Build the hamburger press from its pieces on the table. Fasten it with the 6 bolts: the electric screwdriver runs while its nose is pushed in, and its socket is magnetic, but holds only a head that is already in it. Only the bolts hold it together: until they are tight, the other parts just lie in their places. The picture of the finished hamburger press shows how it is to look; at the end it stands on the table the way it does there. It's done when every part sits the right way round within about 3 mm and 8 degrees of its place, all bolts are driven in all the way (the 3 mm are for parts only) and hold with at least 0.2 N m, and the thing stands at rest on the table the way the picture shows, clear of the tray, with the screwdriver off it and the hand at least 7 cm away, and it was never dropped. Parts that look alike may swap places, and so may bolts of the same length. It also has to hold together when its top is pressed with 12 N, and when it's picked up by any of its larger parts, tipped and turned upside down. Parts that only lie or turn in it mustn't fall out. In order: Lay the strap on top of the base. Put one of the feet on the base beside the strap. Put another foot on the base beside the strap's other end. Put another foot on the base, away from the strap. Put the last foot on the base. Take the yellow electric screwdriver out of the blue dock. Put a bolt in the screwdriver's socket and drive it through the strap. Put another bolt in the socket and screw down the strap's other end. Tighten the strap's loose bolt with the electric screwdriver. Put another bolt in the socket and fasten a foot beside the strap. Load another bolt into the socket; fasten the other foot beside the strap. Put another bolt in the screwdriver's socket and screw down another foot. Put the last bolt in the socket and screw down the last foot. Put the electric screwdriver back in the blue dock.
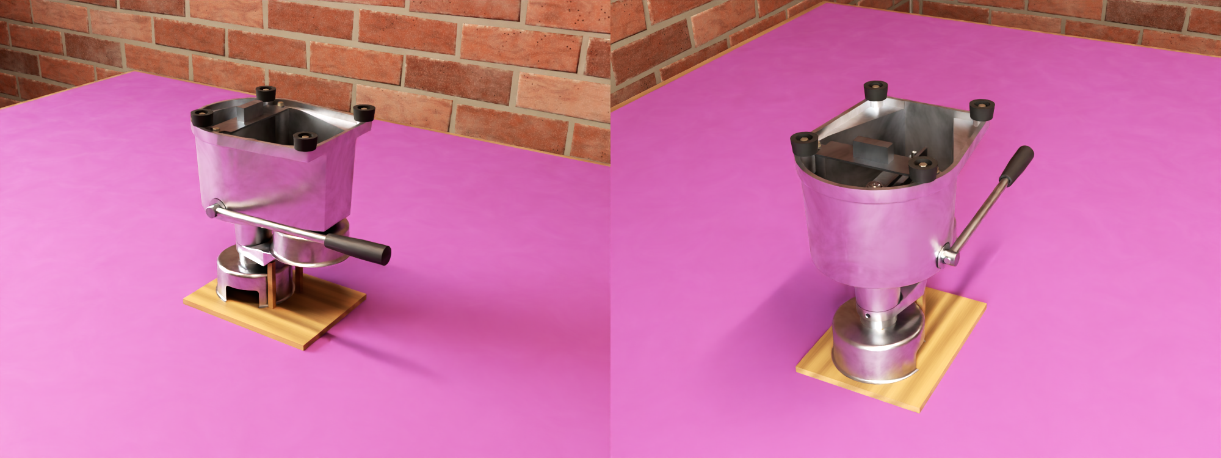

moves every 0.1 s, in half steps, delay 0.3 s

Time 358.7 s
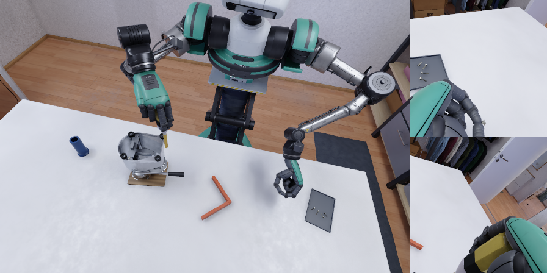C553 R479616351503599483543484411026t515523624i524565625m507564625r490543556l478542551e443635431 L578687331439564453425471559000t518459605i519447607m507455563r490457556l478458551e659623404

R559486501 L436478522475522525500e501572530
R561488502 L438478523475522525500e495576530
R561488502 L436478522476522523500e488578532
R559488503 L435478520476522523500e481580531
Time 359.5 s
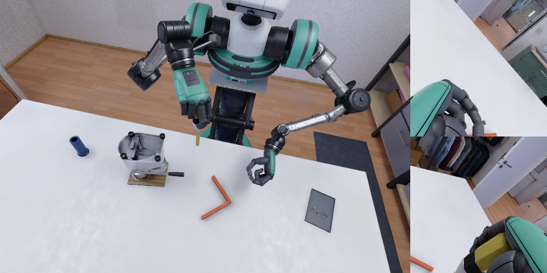C553 R504612351503599483543484411026t515523624i524565625m507564625r490543556l478542551e452631421 L547676342409521465460477589000t518459605i519447607m507455563r490457556l478458551e657648414

R535502503500500500500 L433482523476522523500e427598562
R529506503 L431478518476520523500
R520510503 L433478517478520524500e395586567
R512510502 L438482517481518521500
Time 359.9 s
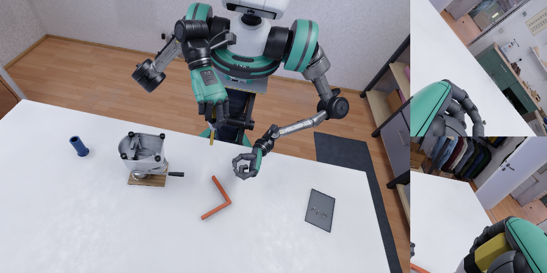C553 R514611351504599484544484412026t515523624i524565625m507564625r490543556l478542551e457630416 L534672346403504477477486596000t518459605i519447607m507455563r490457556l478458551e648665421

R506508502 L456488513486512514500
R502506501 L474490507490508509500
L490494503
L497498501
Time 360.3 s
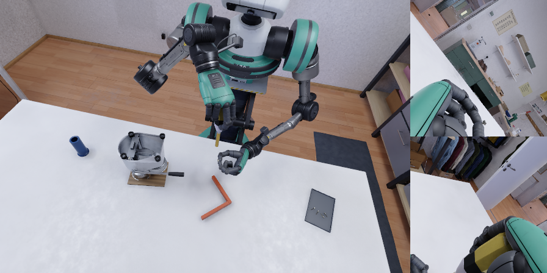C553 R518614351503599484544484412026t515523624i524565625m507564625r490543556l478542551e459630416 L519667351401484494494500600000t518459605i519447607m507455563r490457556l478458551e629682433

hold
hold
hold
hold
hold
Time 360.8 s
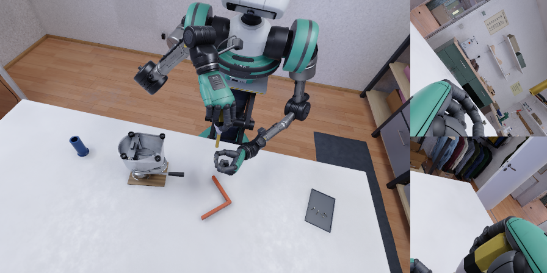C553 R518614351503599484544484412026t515523624i524565625m507564625r490543556l478542551e459631416 L517666352402481497496503600000t518459605i519447607m507455563r490457556l478458551e621685437

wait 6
Lt500496498
hold
hold
hold
hold
Rm499489496
R499502502500494500500
R499508502500488500500
R499520502500480500500m500489495
R501530503500472500500
R501534503500466500500
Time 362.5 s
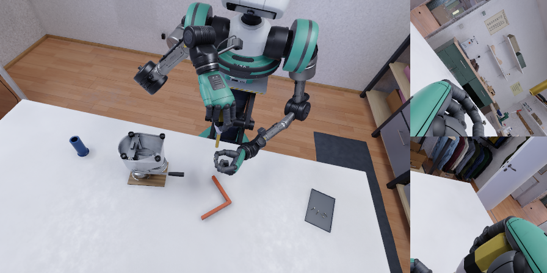C553 R518615351504599484545484412026t515523624i524565625m506564625r490543556l478542551e459631416 L517666352402481497496503600000t518459605i519447607m507455563r490457556l478458551e621685437

R501536503500464500500
R499536502501466498500
R499534502501468498500
R497526503500476500500
